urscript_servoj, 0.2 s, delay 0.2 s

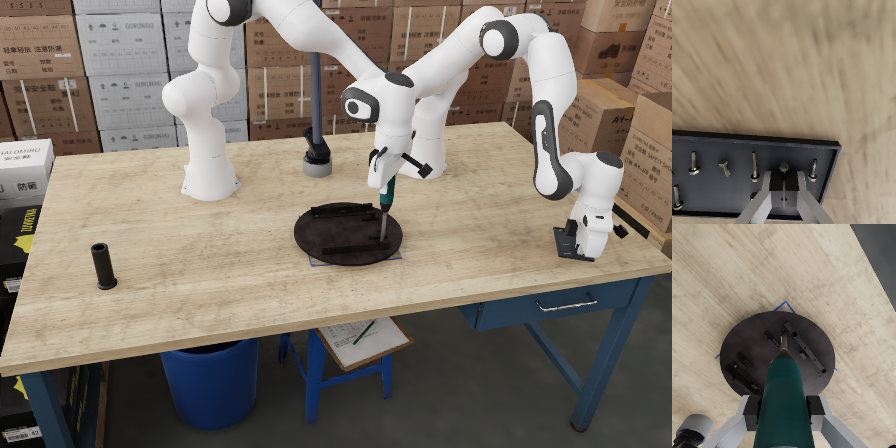R joints 41 17 5 114 -2 49 -2, 486 68 215, 0 0 -100, 74 -67 0, 36. L joints -24 40 -1 113 2 28 -138, 607 618 16, 0 0 -100, 93 -37 0, 2. Camera 1710 -426 961, -80 23 -56, 26 97 4
servoj([0.7124, 0.3022, 0.0789, 1.9836, -0.0293, 0.8619, -0.0340]) # right
rq_move(139) # right
servoj([-0.4193, 0.6908, -0.0196, 1.9687, 0.0325, 0.4809, -2.4094]) # left
rq_move(250) # left

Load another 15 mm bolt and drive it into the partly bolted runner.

servoj([0.7123, 0.3010, 0.0790, 1.9854, -0.0298, 0.8599, -0.0339]) # right
rq_move(170) # right
servoj([-0.4196, 0.6834, -0.0195, 1.9715, 0.0319, 0.4852, -2.4091]) # left
rq_move(255) # left
